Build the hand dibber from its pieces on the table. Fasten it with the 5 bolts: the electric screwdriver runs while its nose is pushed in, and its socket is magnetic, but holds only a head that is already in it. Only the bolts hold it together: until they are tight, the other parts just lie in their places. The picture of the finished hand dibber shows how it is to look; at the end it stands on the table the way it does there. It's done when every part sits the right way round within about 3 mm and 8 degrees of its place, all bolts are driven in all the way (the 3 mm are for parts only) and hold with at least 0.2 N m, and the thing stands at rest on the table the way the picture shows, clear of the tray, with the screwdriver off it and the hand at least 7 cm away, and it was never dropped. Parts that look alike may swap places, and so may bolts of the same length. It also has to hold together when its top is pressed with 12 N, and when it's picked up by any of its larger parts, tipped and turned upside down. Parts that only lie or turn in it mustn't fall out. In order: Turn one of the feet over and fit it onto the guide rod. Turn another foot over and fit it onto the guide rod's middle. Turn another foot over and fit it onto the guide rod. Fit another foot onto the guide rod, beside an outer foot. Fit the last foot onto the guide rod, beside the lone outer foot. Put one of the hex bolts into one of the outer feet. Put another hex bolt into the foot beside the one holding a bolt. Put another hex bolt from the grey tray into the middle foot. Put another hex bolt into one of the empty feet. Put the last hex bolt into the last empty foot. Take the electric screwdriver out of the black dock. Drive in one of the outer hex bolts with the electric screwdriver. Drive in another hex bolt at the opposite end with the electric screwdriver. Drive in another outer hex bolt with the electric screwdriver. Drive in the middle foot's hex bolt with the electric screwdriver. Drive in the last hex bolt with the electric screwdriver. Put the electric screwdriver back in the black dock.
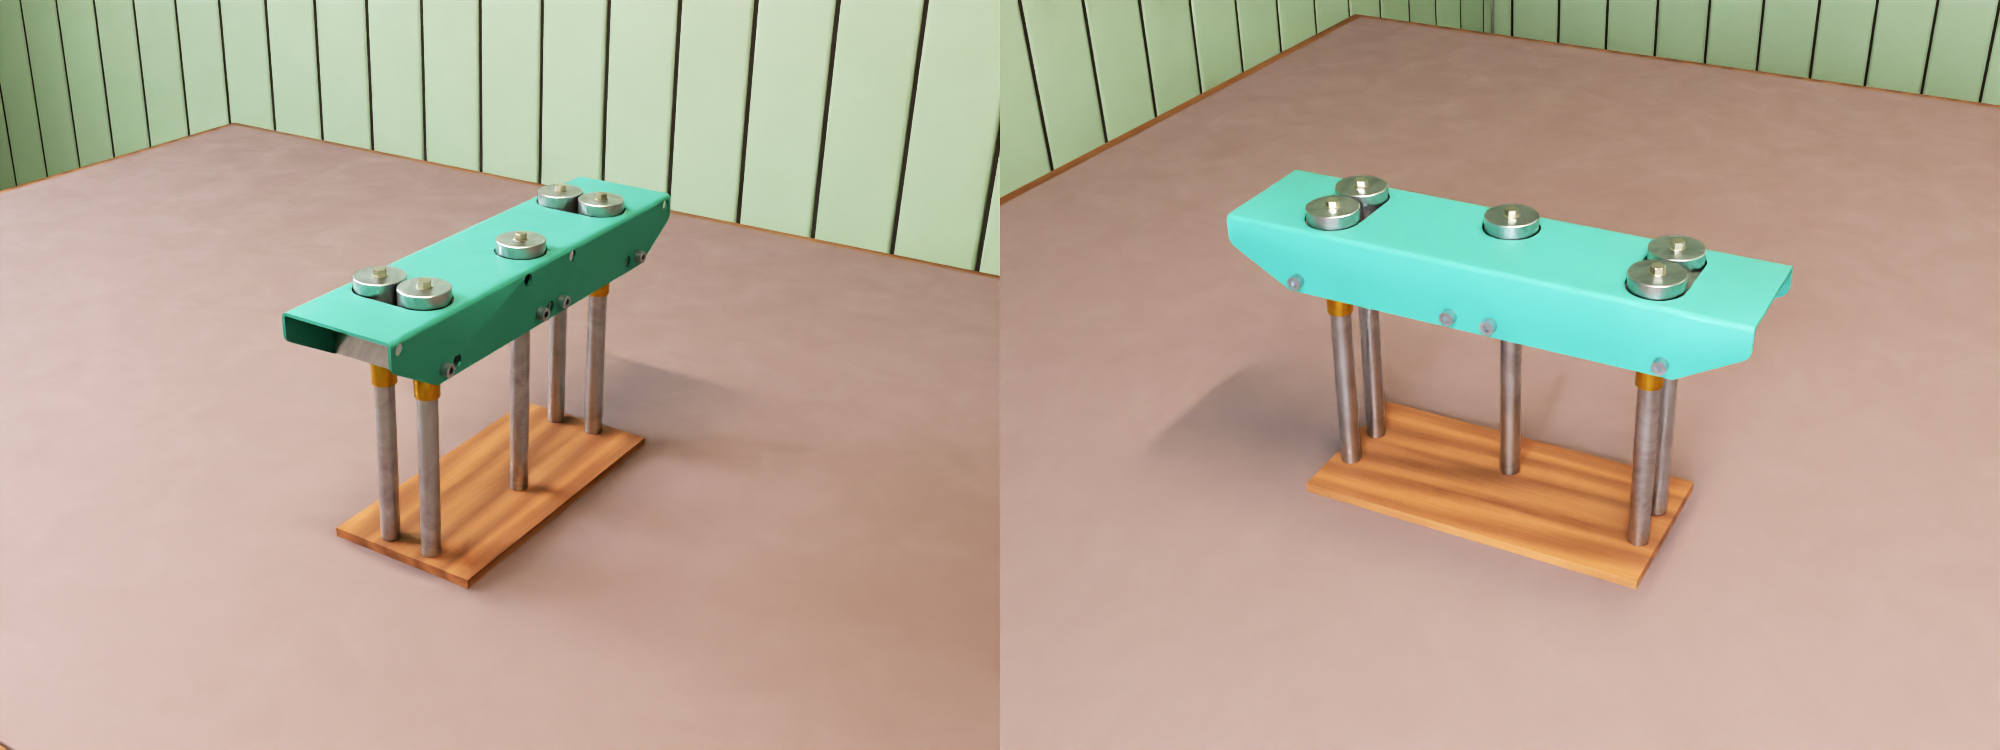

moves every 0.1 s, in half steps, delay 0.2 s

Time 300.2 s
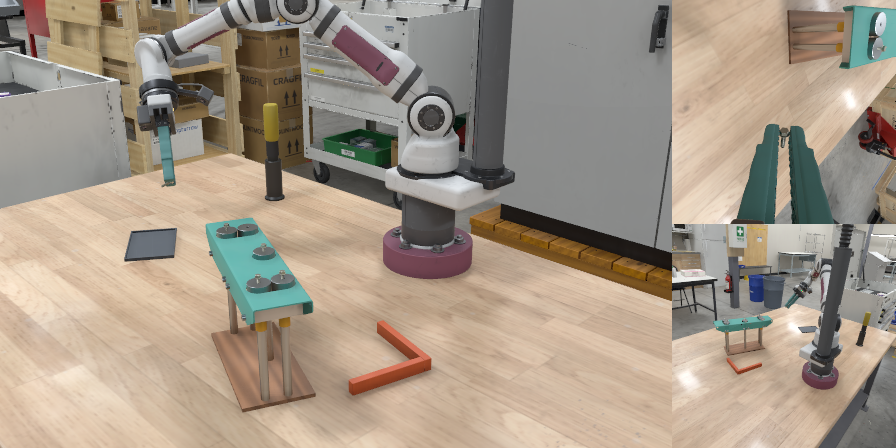C521 R430599555517575436506434425008

R564476419494540438500
R566482425494540435500
R566490430497540432500
R566500436498538431500
R567508440500534432500
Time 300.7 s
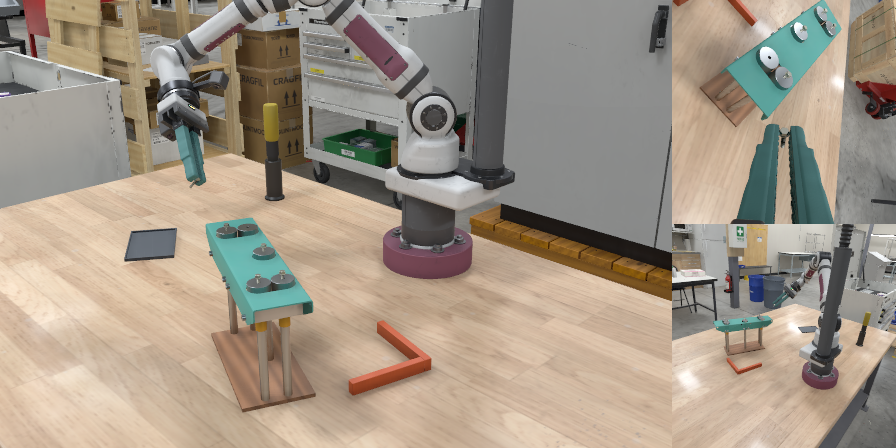C521 R445592534526559423445444438008

R567516446501532434500
R563524453502528438500
R545530466502520452500
R523532481501512475500
R507524493500504489500
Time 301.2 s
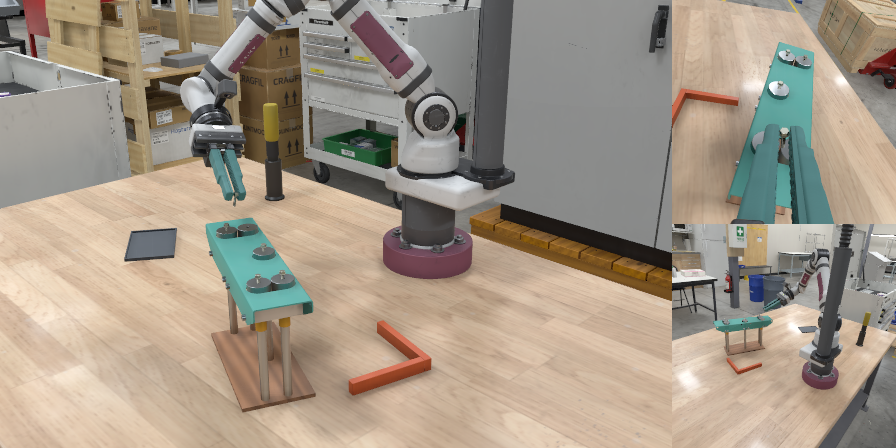C521 R462594519531543415409488461008

R501512499
hold
hold
hold
hold
hold
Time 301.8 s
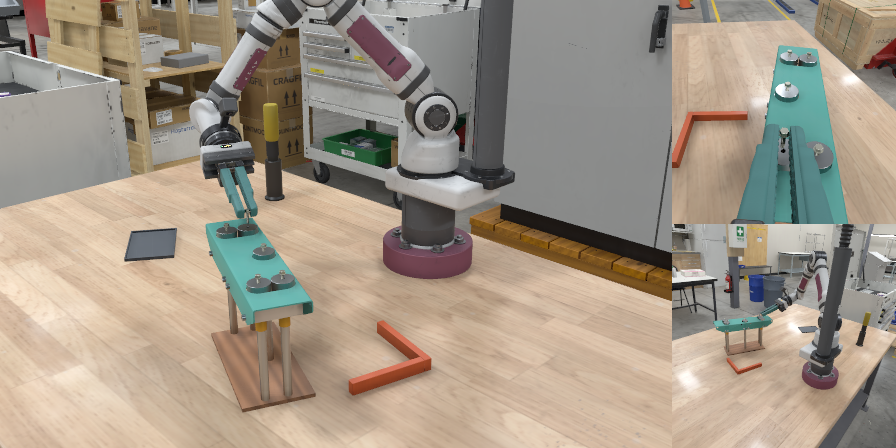C521 R465599517532539414406500466008

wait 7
R500502500
R499504501
R499506501
R500506500
R500506500
R500504500
R500504500
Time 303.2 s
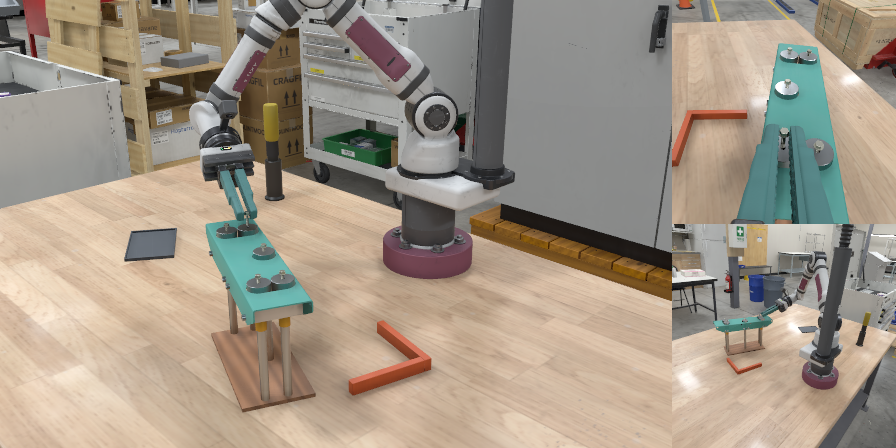C521 R465600517532539414406500466008

R500506500
R500506500
R500506500
R500504500
R500504500
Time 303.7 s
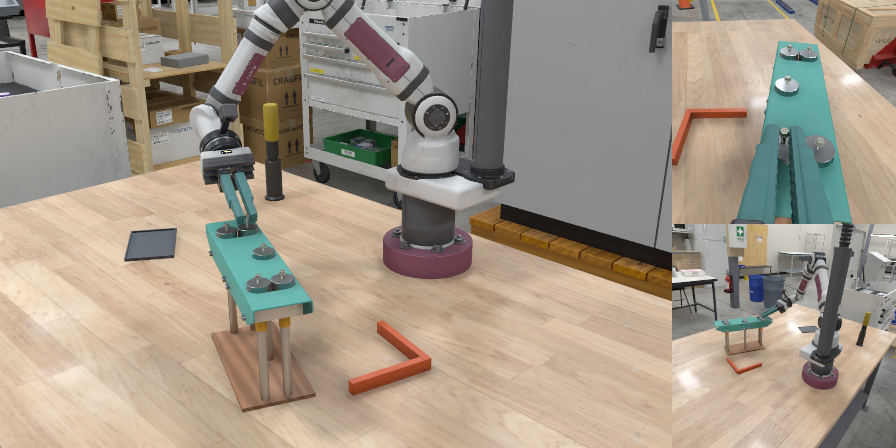C521 R465601517532539414406500466008

R500504500
R500506500
R500506500
hold
R500500500
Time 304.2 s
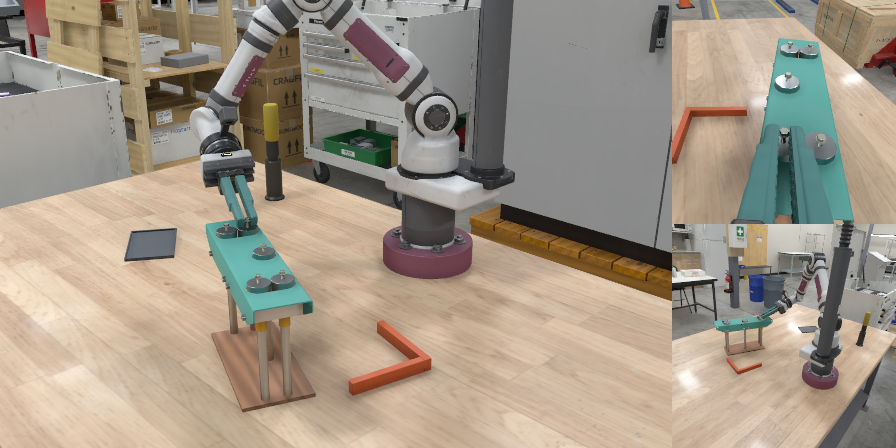C521 R465603517532539414406500466008

hold
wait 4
R500500500500500500514
R500500500500502500510
hold
hold
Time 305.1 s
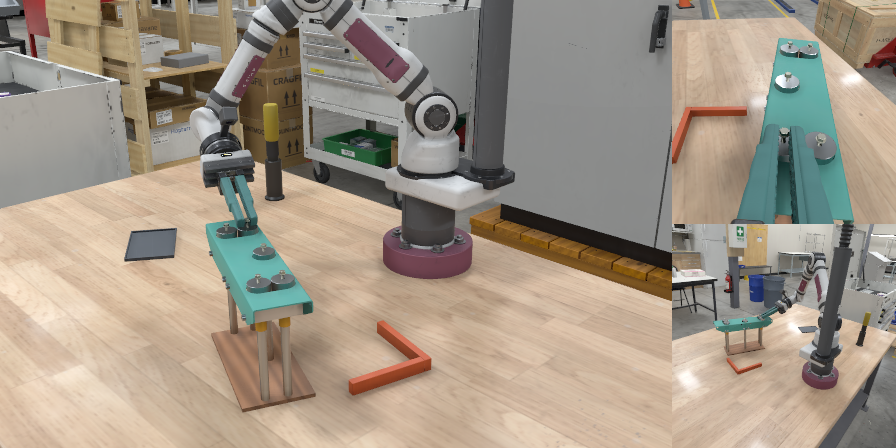C521 R465603517532539414406500466008

hold
hold
hold
hold
hold
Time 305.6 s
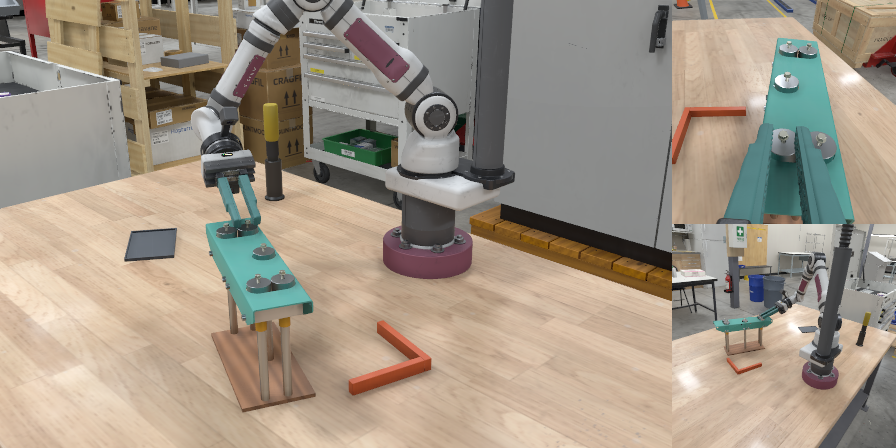C521 R465603517531539413406500466018

hold
hold
hold
hold
hold
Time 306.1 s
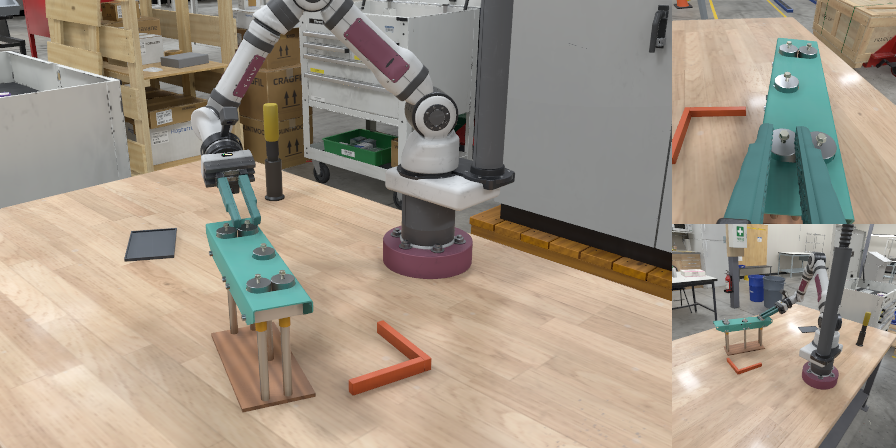C521 R465603517531539413406500466018

hold
hold
hold
hold
hold
